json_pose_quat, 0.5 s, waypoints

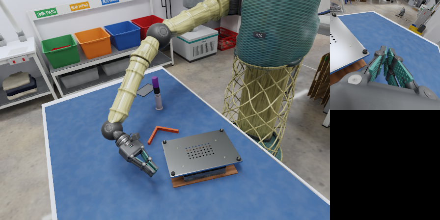R 998 -82 150, 4 90 -42, 100 -4 1, 6. Base. Camera 1325 318 831, -59 -53 -61, -61 78 -9
{"arm": {"position": [0.998, -0.082, 0.150], "rotation": [0.368, -0.606, -0.587, -0.391], "gripper": 0.006}, "base": [0.000, 0.000, 0.000]}

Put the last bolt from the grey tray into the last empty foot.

{"arm": {"position": [0.951, -0.044, 0.148], "rotation": [0.365, -0.606, -0.590, -0.390], "gripper": 0.000}}
